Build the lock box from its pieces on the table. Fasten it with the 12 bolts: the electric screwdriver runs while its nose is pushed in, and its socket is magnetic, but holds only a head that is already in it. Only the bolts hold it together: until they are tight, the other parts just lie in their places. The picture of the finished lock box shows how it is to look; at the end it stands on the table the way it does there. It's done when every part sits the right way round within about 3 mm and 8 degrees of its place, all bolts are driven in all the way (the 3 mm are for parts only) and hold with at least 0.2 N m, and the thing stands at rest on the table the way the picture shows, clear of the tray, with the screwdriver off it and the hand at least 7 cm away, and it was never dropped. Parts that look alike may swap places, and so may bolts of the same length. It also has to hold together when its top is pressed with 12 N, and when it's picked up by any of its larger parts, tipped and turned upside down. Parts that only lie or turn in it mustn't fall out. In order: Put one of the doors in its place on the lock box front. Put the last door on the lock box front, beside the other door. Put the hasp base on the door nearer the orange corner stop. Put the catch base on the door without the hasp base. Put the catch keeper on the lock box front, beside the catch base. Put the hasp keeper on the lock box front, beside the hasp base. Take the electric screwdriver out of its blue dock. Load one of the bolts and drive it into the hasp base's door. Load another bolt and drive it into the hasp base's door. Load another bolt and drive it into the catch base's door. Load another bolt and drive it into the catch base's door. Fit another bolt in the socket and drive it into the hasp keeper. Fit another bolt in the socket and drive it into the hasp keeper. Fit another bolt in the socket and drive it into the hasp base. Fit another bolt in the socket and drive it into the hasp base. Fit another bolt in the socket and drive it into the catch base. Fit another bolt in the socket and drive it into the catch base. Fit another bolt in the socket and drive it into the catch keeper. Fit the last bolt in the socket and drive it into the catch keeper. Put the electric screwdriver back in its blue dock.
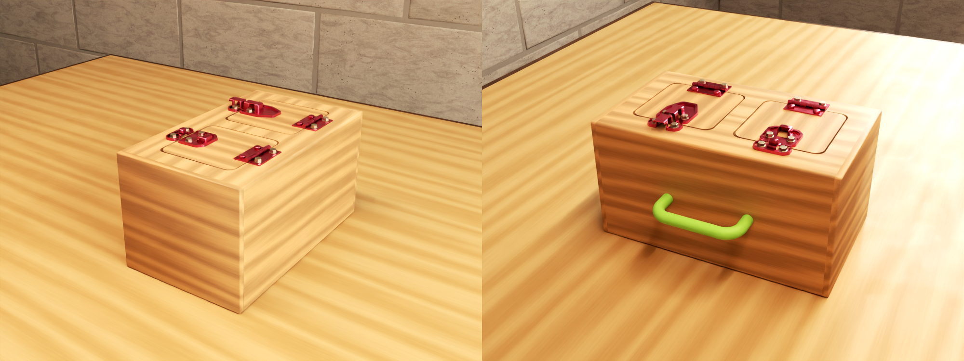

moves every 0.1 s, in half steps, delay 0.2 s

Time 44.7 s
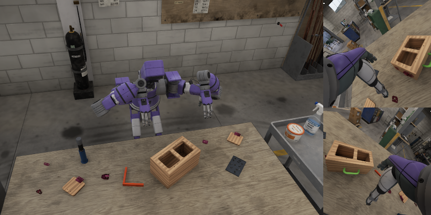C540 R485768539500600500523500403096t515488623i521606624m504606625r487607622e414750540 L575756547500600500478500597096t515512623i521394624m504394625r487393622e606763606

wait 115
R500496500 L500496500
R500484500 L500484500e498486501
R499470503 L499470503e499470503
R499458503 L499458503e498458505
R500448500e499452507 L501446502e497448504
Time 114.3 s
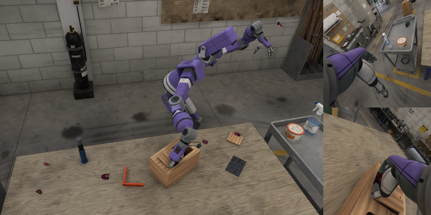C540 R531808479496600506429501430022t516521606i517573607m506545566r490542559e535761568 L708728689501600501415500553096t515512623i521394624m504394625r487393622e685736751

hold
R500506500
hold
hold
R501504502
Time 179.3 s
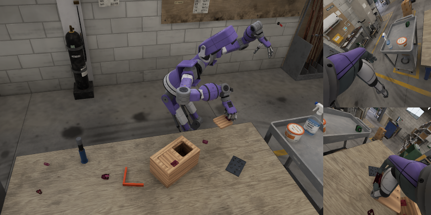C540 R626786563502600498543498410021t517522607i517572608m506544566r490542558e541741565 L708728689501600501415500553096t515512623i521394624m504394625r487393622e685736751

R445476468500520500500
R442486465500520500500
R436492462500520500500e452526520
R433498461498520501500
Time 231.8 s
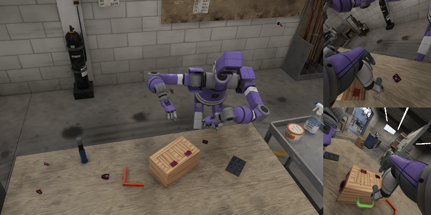C540 R526774540514594469538466414030t516516607i516578608m506543575r490540566e495762643 L594804553503600504588499453030t516484607i516422607m506457574r490460566e678775563

L500586500
L500592500e503542512
L499590498498502501500
L501578497
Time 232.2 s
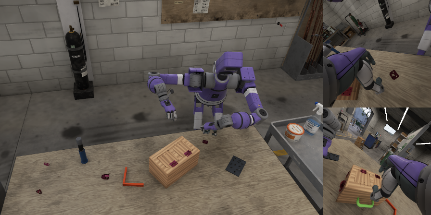C540 R526774540514594469538466414030t516516607i516578608m506543575r490540566e495762643 L594821553503600505588499453030t516484607i516422607m506457574r490460566e679784565

L500564500
L499546498
L500530500
L500514500
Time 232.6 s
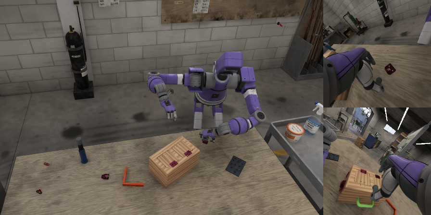C540 R526774540514594469538466414030t516516607i516578608m506543575r490540566e495762643 L594836553503600504588499452030t516484607i516422607m506457574r490460566e678791567

hold
hold
hold
hold
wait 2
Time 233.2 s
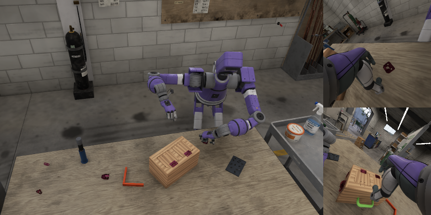C540 R526774540514594469538466414030t516516607i516578608m506543575r490540566e495762643 L594837553503600504588499452030t516484607i516422607m506457574r490460566e678792568

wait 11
L501502502
L501504506
L500510515
L502518523
L503524530500502500500
L503526530
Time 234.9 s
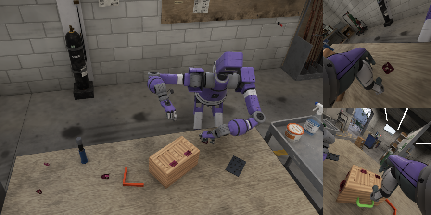C540 R526774540514594469538466414030t516516607i516578608m506543575r490540566e495762643 L594839555503600504588499452030t516484607i516422607m506457574r490460566e679793569

L502526528e510510507
L501524522
L500520513
L501518506
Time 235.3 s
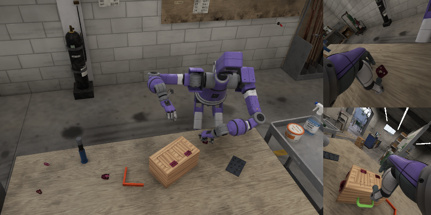C540 R526774540514594469538466414030t516516607i516578608m506543575r490540566e495761643 L594844561503600504588499452030t516484607i516422607m506457574r490460566e681796570

L501514502
L500510500
hold
L500502500
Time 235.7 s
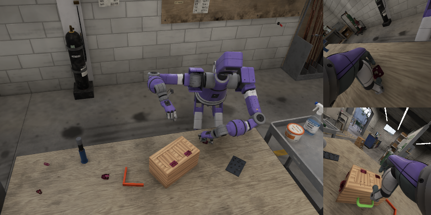C540 R526774540514594469538466414030t516516607i516578608m506543575r490540566e495761643 L595848563503600504588499452030t516484607i516422607m506457574r490460566e681798571

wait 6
L499502498
hold
L500504500
hold
hold
Lt499501500
hold
L500502500
hold
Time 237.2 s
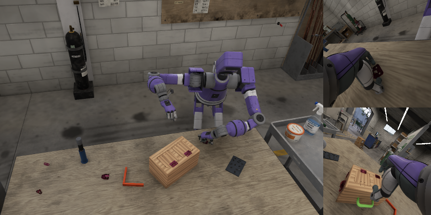C540 R526774540514594469538466414030t516516607i516578608m506543575r490540566e495761643 L594849562503600504588499452030t516484607i516422607m506457574r490460566e681798571

Le493528514
hold
hold
hold
hold
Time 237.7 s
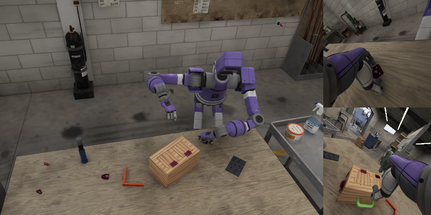C540 R526774540514594469538466414030t516516607i516578608m506543575r490540566e495762643 L594849562503600504588499452031t515485607i516422607m506457574r490460566e680801573

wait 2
Lt501500500
Lt501497499i500503500
Lt501495499i500505500
hold
Lt501495500i501505500
Li501505500
hold
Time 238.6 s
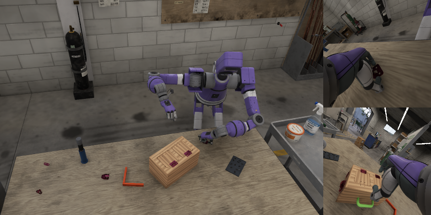C540 R526774540514594469538466414030t516516607i516578608m506543575r490540566e495762643 L594849562503600504588499452024t516480606i516426607m506457574r490460566e680801573

Lt500501500i500501500
Lt499499499i500503499m500500498r500500498
Lt499498499m500500497r500500497
L500502500t500496499i500504499m500500497
Lm500500497r500500497
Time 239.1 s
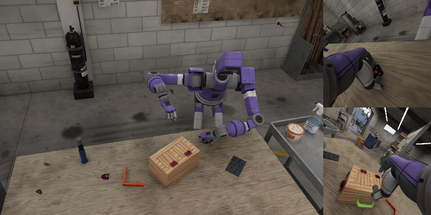C540 R526774540514594469538466414030t516516607i516578608m506543575r490540566e495762643 L594849562503600504588499452022t516480606i517428607m506457573r490460565e680801573

Lm500500497r500500497
Lm500500497
Lm500500497r500500497
Lm500500497
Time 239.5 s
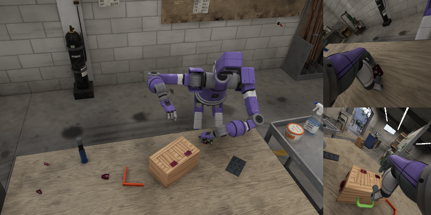C540 R526774540514594469538466414030t516516607i516578608m506543575r490540566e495762643 L594849562503600504588499452022t516479607i517428607m506456569r490460561e681801573

Lm500500497r500499498
Lm500499498
Lm500499498r500499499
Lr500499499
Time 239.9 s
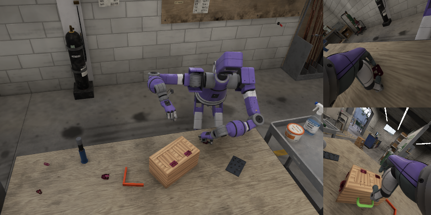C540 R526774540514594469538466414030t516516607i516578608m506543575r490540566e495762643 L594849562503600504588499452022t516479607i517428607m506456565r490459558e681801573

Le482546528
hold
hold
hold
hold
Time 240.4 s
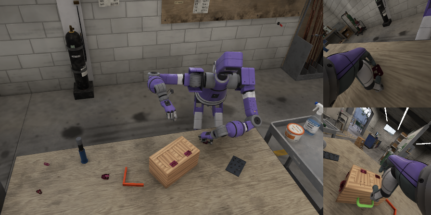C540 R526774540514594469538466414030t516516607i516578608m506543575r490540566e495761643 L594849562503600504588500452022t516479607i517428607m506455564r490458557e678807577

L500500500
L500496500
L501490497
L500480491500496500500
L501472482500490500500
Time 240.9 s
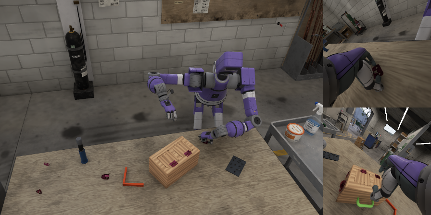C540 R526774540514594469538466414030t516516607i516578608m506543575r490540566e495762643 L594848562503600504588499452022t516479607i517428607m506455564r490458557e678807576

L503466468500484500500
L505462454500476500500
L506458442500470500500
L507458435500466500500
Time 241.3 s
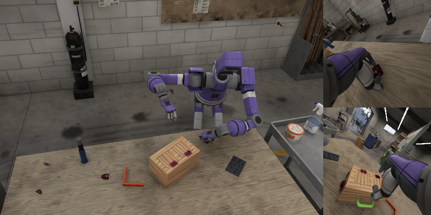C540 R526774540514594469538466414030t516516607i516578608m506543575r490540566e495761643 L595841556503600504593499462022t516479607i517428607m506455564r490458557e679804574

L507460430500464500500
L507460430500462500500
L508458432500462500500
L507458430500462500500
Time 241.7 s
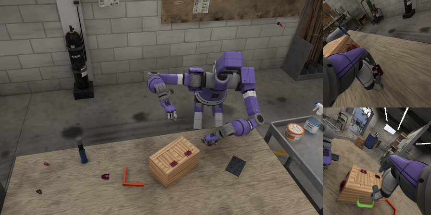C540 R526774540514594469538466414030t516516607i516578608m506543575r490540566e495761643 L596832541501600505599499488022t516479607i517428607m506455564r490458557e680799571

L507458430498464501500
L506458429498464501500e494464483
L506458429498464501500
L506460433499464498500
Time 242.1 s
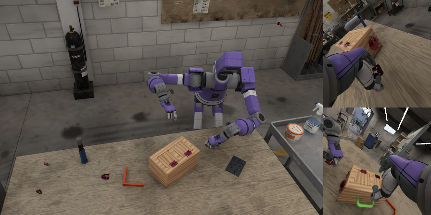C540 R526774540514594469538466414030t516516607i516578608m506543575r490540566e495761643 L598823525499600505599500517022t516479607i517428607m506455564r490458557e679792568

L506458433499462498500
L507456430498462501500
L506458429498464501500
L506458429500464500500
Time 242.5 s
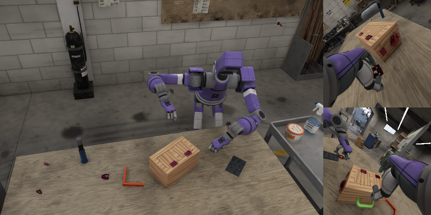C540 R526774540514594469538466414030t516516607i516578608m506543575r490540566e495761643 L599814511498600505590499543022t516479607i517428607m506455564r490458557e675784565

L507458430500464500500
L507462435497466499500
L506468446497472499500
L503474459497478499500
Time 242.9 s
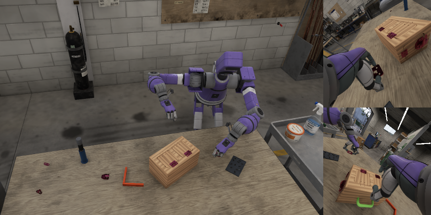C540 R526774540514594469538466414030t516516607i516578608m506543575r490540566e495761643 L601805495497600505576499565022t516479607i517428607m506455564r490458557e668775562

L501482473500484500500
L501490484500490500500
hold
L501500497497500499500
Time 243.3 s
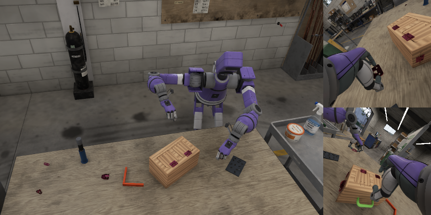C540 R526774540514594469538466414030t516516607i516578608m506543575r490540566e495761643 L601801489497600504567499574022t516479607i517428607m506455564r490458557e663770562

L500500500
hold
L500500500
hold
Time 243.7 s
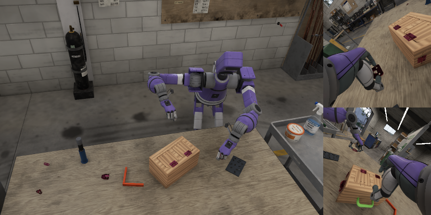C540 R526774540514594469538466414030t516516607i516578608m506543575r490540566e495761643 L602801489497600503567500574022t516479607i517428607m506455564r490458557e663770562

hold
B501497496
B504491490
B507484482
B510477474
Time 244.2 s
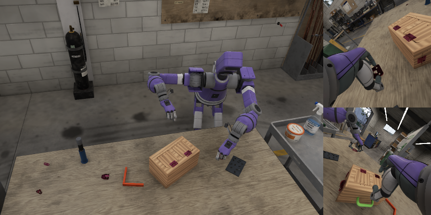C540 R524773541513594469537466414030t516516607i516578608m506543575r490540566e493761644 L598800488497600503568500573022t516479607i517428607m506455564r490458557e660770561

B512472468
B513468464
B514466462
B514466462
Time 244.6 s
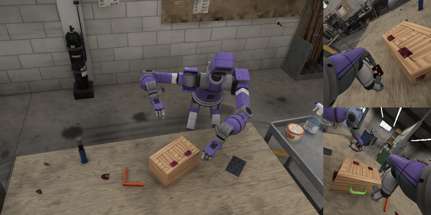C540 R501774546510594468529466410030t516516607i516578608m506543575r490540566e480761652 L570801487497600504574500567022t516479607i517428607m506455564r490458557e639770553

B513467462
B512470466
B511474471
B509479476
